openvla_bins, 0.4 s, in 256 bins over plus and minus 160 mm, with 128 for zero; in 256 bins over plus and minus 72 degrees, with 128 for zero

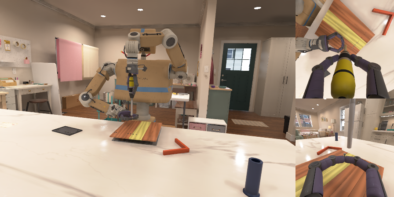R -85 117 1010, 52 17 -84, -85 6 -52, 0, tips 0 -7 129, 0 6 130. L -86 -39 978, -3 98 19, 51 17 -84, 25, tips 0 21 145, 0 -20 146. Base. Camera 378, 4 -99 -16

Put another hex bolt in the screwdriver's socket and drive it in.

131 126 123 128 129 128 0 128 128 128 128 128 128 128 128 128 128 128 128 20 128 128 128 128 128 128 128 128 128
